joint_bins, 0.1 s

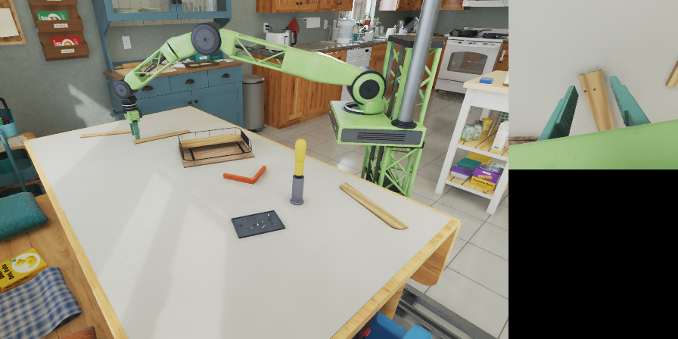R joints 0 71 53 0 57 -39, 1135 3 32, 0 -1 -100, 64 -77 1, 56. Torso joints 688. Base. Camera 377 1371 600, 10 -88 -47, -99 -11 -1

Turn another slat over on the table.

128 129 127 128 128 128 137 128 128 128 128
